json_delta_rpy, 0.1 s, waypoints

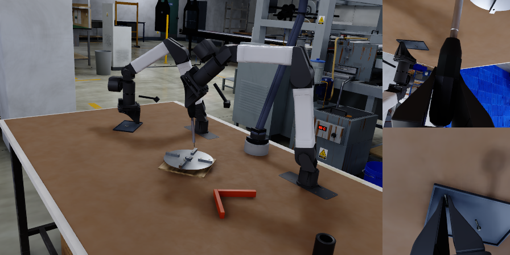R 276 -523 15, -1 -2 -100, 31 95 -2, 7. L 283 -101 205, 34 -61 -71, 87 49 0, 29. Camera 1032 922 531, -57 -76 -31, -81 58 6

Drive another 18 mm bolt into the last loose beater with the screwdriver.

{"right": {"rotation": {"roll": 0.2, "pitch": 0.7, "yaw": 0.0}}, "left": {"position": {"x": -0.5, "y": 0.8, "z": -0.4}, "rotation": {"roll": 0.8, "pitch": 0.4, "yaw": 0.3}, "grip": 0.25}}
